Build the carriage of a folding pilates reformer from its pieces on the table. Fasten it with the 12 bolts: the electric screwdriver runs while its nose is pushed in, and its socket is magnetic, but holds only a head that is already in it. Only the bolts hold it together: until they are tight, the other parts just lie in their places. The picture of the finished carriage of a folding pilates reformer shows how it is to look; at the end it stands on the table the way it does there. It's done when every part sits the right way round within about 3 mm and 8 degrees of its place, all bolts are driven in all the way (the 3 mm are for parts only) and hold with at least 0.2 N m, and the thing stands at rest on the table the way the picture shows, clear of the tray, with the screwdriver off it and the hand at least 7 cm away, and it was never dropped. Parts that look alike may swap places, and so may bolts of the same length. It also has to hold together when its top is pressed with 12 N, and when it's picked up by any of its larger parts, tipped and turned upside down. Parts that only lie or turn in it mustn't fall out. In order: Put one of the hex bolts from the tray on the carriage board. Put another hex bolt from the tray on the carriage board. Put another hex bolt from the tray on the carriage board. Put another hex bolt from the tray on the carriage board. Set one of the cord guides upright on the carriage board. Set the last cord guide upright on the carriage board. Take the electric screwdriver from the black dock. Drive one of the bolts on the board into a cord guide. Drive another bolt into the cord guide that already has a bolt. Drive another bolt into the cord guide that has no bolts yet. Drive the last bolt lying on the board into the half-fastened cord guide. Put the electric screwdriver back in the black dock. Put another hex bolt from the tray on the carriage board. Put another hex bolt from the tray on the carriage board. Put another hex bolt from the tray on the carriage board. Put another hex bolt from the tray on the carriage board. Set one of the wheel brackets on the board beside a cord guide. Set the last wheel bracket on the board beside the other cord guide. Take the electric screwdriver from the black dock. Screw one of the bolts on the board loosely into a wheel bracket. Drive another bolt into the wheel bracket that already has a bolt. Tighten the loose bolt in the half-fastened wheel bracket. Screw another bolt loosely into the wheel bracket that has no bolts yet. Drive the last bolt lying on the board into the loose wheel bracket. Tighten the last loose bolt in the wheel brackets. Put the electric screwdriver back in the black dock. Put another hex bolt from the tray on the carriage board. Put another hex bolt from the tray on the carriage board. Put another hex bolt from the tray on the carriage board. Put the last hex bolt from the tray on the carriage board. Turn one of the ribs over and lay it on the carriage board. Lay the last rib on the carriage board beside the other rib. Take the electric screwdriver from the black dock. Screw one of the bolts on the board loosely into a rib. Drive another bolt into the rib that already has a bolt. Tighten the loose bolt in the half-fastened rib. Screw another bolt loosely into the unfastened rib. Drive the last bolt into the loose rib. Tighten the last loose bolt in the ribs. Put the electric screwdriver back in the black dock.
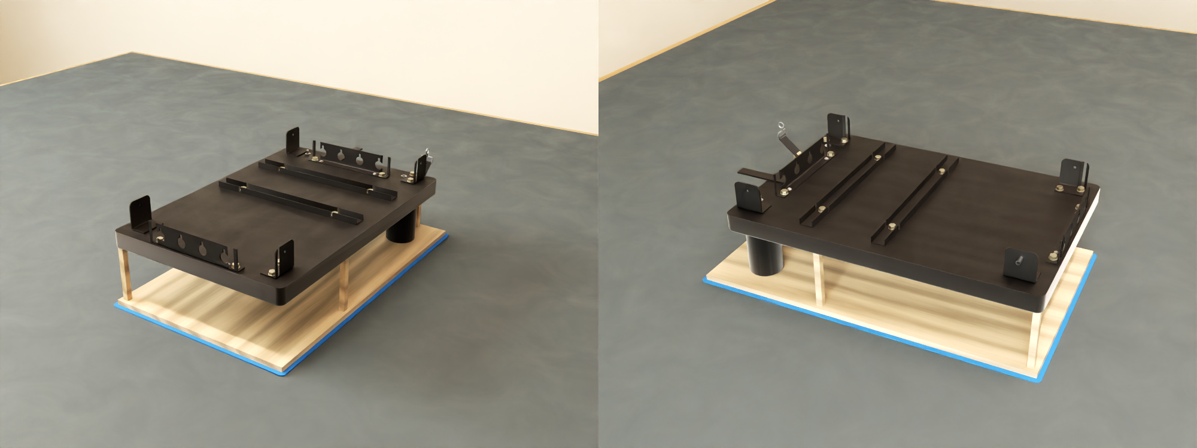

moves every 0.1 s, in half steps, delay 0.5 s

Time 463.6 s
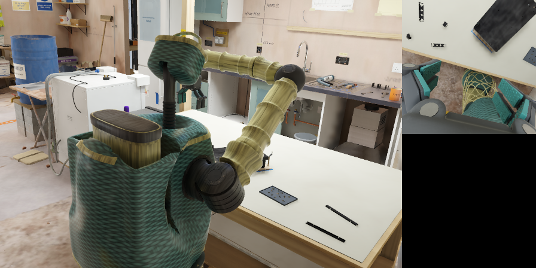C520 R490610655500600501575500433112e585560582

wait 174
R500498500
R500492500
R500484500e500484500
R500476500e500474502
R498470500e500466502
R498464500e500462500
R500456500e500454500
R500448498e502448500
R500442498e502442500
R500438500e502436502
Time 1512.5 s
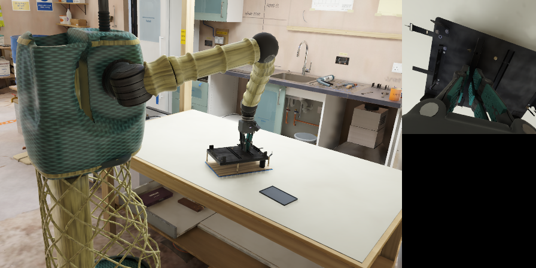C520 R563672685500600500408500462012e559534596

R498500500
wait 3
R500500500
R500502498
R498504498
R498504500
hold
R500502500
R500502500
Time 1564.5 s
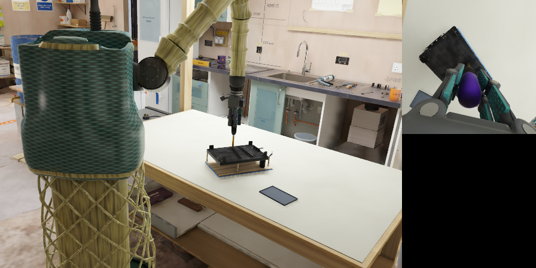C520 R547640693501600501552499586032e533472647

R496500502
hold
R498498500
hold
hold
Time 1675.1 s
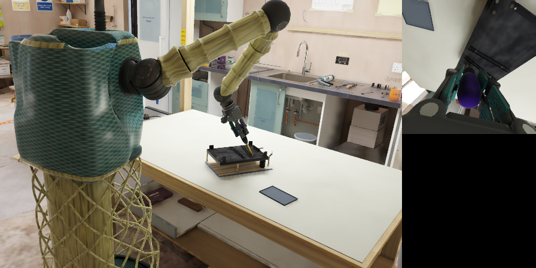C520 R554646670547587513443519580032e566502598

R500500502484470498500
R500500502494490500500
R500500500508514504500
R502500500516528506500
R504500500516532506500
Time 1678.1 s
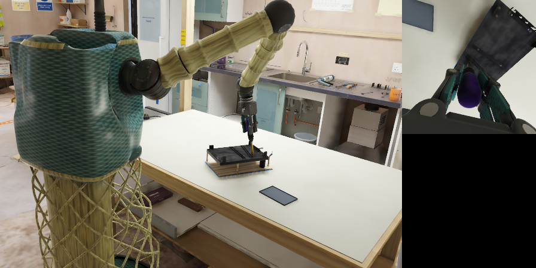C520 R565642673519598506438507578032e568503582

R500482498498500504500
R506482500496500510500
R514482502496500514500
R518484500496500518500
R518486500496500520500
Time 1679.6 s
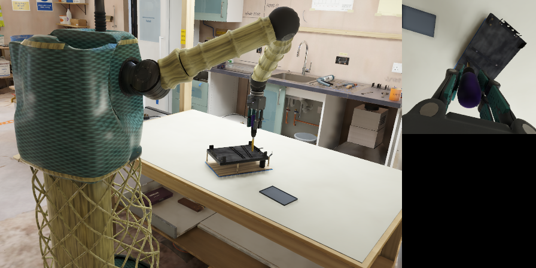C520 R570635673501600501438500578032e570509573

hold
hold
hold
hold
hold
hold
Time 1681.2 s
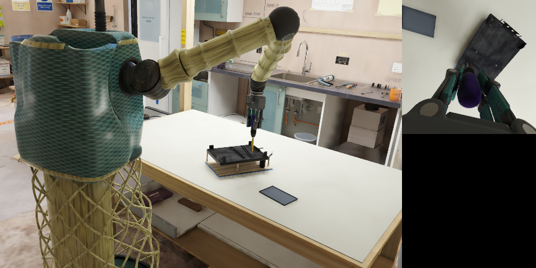C520 R569635672501600501438500578032e570509572

hold
R498498500500500500500
R498496502
hold
hold
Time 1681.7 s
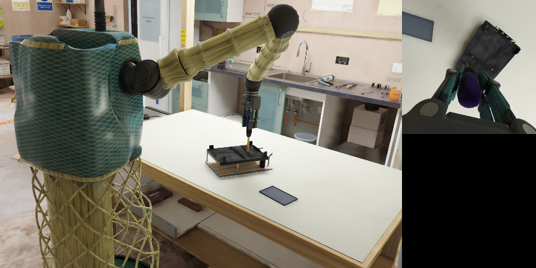C520 R563634670501600501438500578032e569507571

hold
hold
hold
hold
hold
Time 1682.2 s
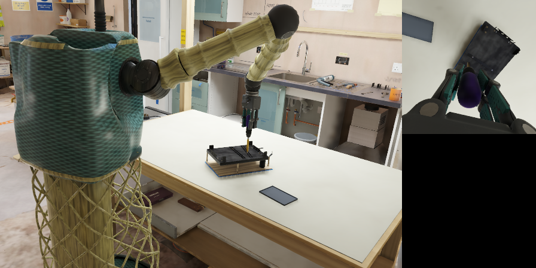C520 R563634670500600501438500578032e569507571

R498498500
R500504498
R500512498
R500518500
R500518502
R504510502
R508500500
R508496500
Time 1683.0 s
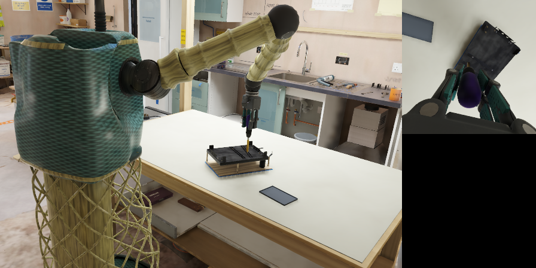C520 R563636670500600501438500578032e570508572

R508498500
R508498500
R508496502
R508496502
R508496502
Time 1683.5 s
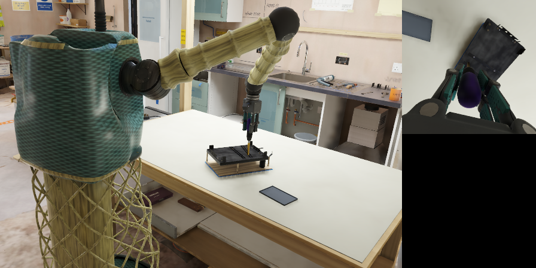C520 R565639670500600501438500578032e570510573

R508498504
R508498504
R506498502
R504496502
R504496502
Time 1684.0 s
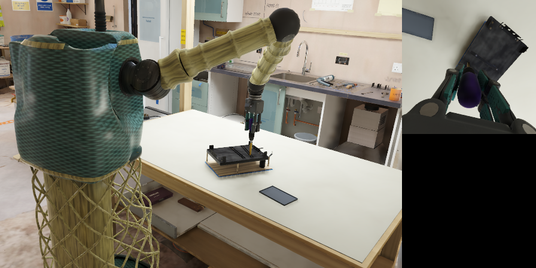C520 R568639670500600501438500578032e571510573

R504498500
R504498500
R504496502
hold
R500498502
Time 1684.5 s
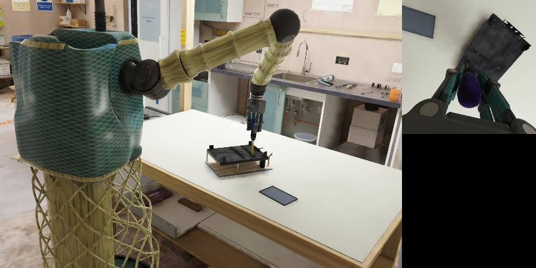C520 R570639671500600501438500578032e571511573

hold
hold
hold
hold
hold
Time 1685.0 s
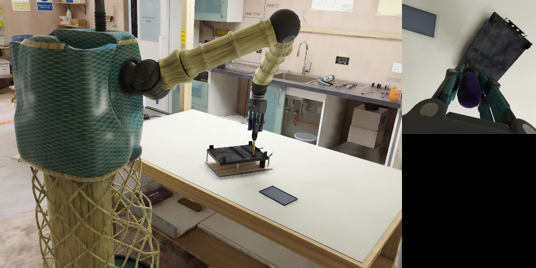C520 R571639671500600501438500578032e571511573

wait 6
R498494502
R496490502
R498488506
R500490510
R500496514
R502504514
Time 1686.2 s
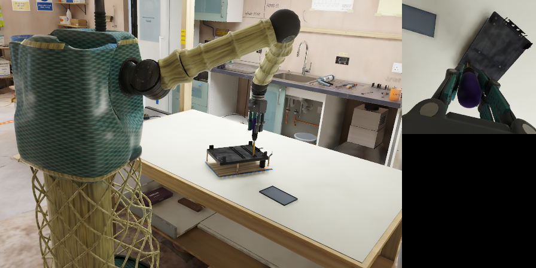C520 R571639671500600501438500578032e571511573

R502506510
R500506504
hold
hold
hold
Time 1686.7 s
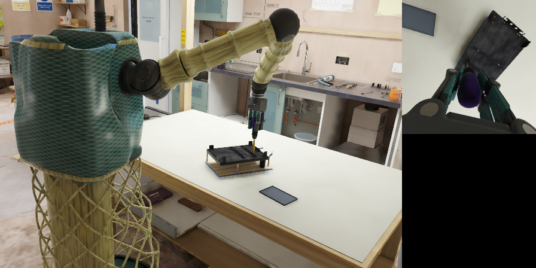C520 R572638674500600501438500578032e571511576

hold
hold
hold
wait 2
R498498500
hold
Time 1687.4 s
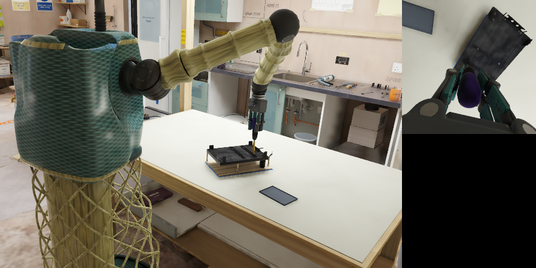C520 R572639675500600501438500578032e571511577

hold
hold
R498498500
hold
R498500500
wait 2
R500498500
R500500498
R500500500
R498500502
hold
R496500502
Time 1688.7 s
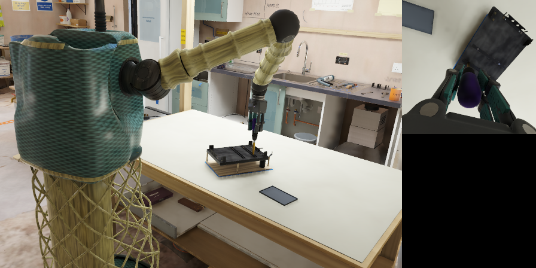C520 R572640675500600501438500578032e571511577

R496500500
R496500498
hold
R500498500
hold
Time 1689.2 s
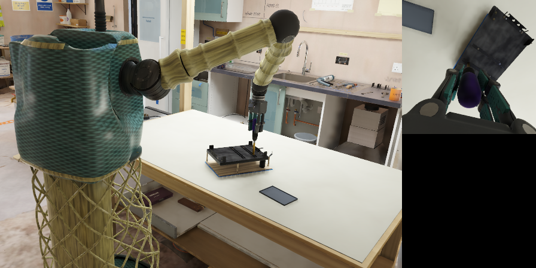C520 R572641675501600501438500578032e571511578

hold
hold
hold
hold
hold
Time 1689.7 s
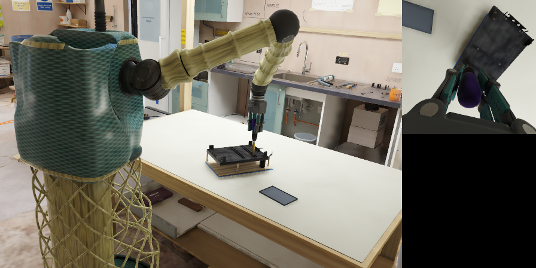C520 R572641675500600501438500578032e572512577

hold
hold
hold
hold
hold
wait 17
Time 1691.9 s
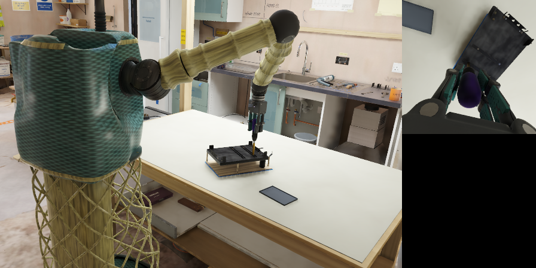C520 R572641675500600501438500578032e572512577

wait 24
R500500498
R502500498
R502500500
R500500504
R498500504
R496500502
R494498500502500498500
hold
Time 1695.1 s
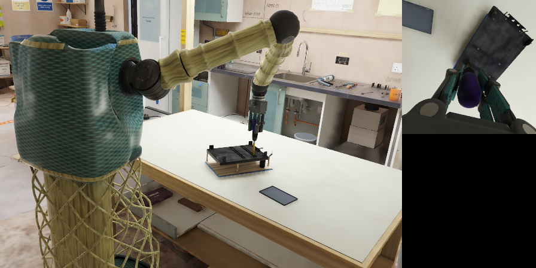C520 R572641675500600501438499578032e572512577

R498500498
R498500498
R500500498
hold
R502498500
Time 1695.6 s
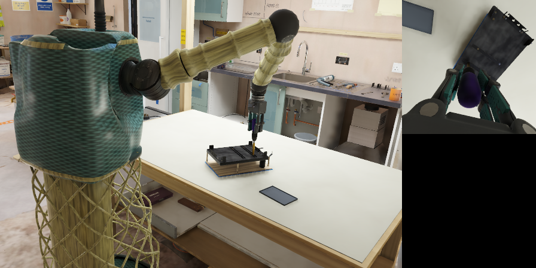C520 R572641675501600501438500578032e571511578

hold
R500500502
R498500502
hold
R498498500
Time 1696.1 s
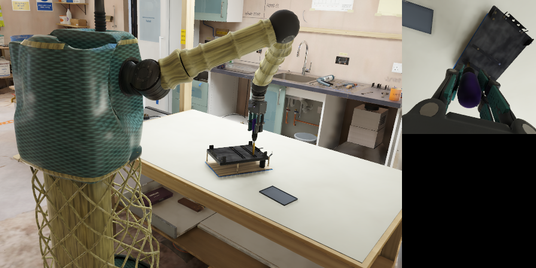C520 R572641674500600501438499578032e572512577

hold
R498500500
hold
hold
hold
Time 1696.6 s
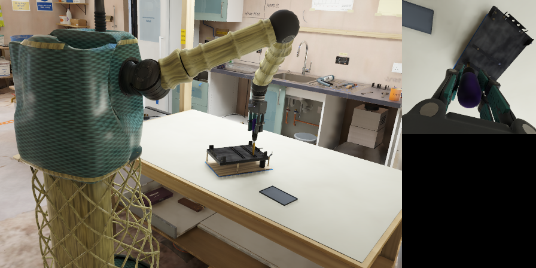C520 R572641675500600501438500578032e572512577

hold
Re500496504
hold
hold
hold
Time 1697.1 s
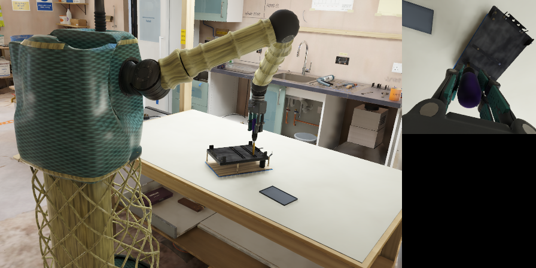C520 R572641675501600501438500578032e571512577

R500502500
R500506500
R498510500
R498510500
R500510500
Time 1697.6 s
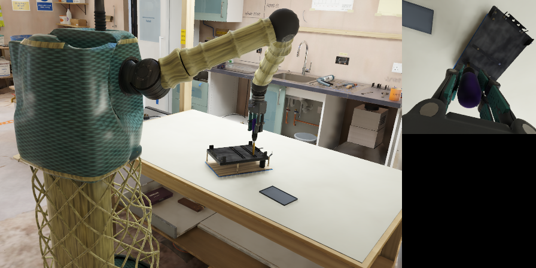C520 R572641675501600501438500578032e571511578

R500508500
hold
hold
R500508500
hold
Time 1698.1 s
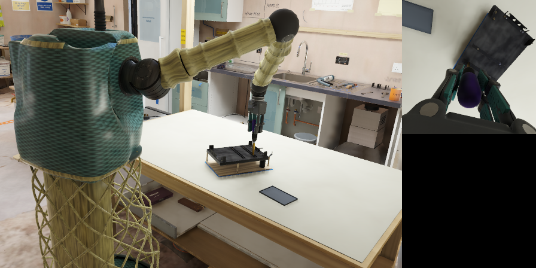C520 R572642675501600501438500578032e572511579

hold
hold
R498508500
hold
hold
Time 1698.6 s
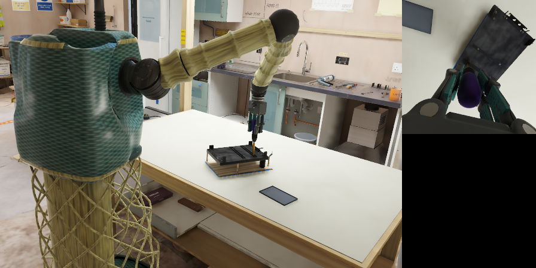C520 R572642675501600501438500578032e572511579

R500508500
hold
hold
hold
R500508500
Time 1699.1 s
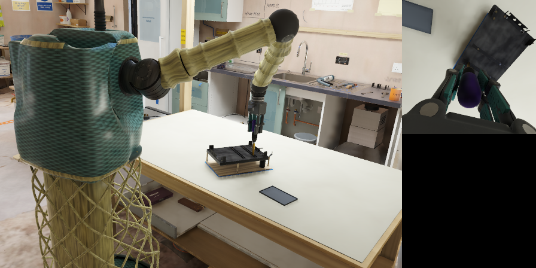C520 R572642675501600501438500578032e572511579

hold
hold
hold
R500508500
hold
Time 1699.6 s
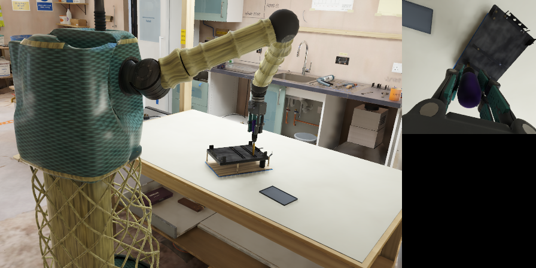C520 R572642675501600501438500578032e572511579

hold
R498508500
hold
R500508500
hold
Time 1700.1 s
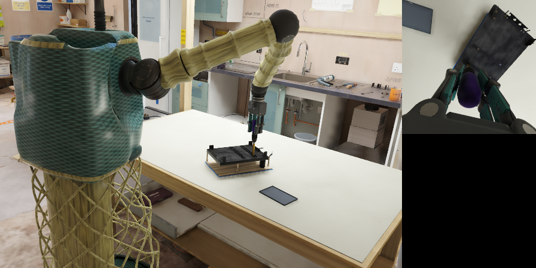C520 R572642675500600501438500578032e572512579

hold
hold
hold
hold
hold
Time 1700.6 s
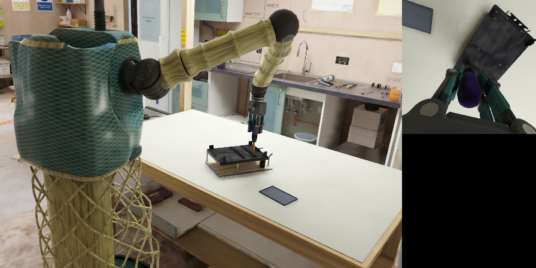C520 R572643675501600501438500578032e572512579

hold
hold
hold
hold
hold
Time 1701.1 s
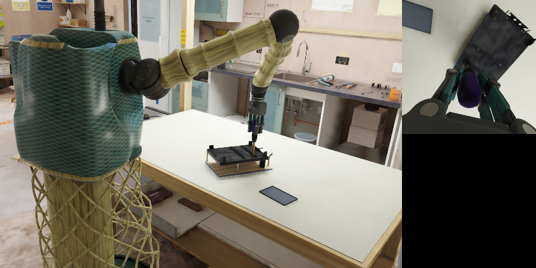C520 R572643675501600501438500578032e572512579

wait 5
R498504500
R498500500
R500492500
R498486502500502500500
R496480506500504500500
R488472520500512500500
R478474538500522500500
R471480558500534500500
